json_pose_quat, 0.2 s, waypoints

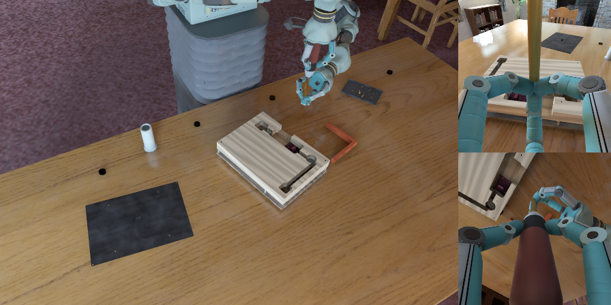R 514 92 328, -1 0 -100, -35 94 1, 26, tips 0 -23 145, 20 10 146, -16 8 144. L 514 86 180, 40 -91 -12, -77 -40 50, 0, tips 0 7 132, 7 -5 132, -7 -4 132. Base. Camera 1208 -554 1002, -56 30 -77, 45 89 1
{"right": {"position": [0.514, 0.092, 0.328], "rotation": [0.006, 0.177, -0.984, -0.002], "gripper": 0.026, "thumb": [0.000, -0.023, 0.145], "index": [0.020, 0.010, 0.146], "middle": [-0.016, 0.008, 0.144]}, "left": {"position": [0.514, 0.086, 0.180], "rotation": [0.495, 0.711, -0.231, 0.443], "gripper": 0.000, "thumb": [0.000, 0.007, 0.132], "index": [0.007, -0.005, 0.132], "middle": [-0.007, -0.004, 0.132]}, "base": [0.000, 0.000, 0.000]}

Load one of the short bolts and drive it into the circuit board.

{"right": {"position": [0.514, 0.092, 0.336], "gripper": 0.011, "thumb": [0.001, 0.003, 0.130], "index": [-0.010, -0.014, 0.120], "middle": [0.003, -0.004, 0.132]}, "left": {"position": [0.513, 0.086, 0.180], "thumb": [0.000, 0.004, 0.130], "index": [0.003, -0.002, 0.129], "middle": [-0.003, -0.002, 0.129]}}
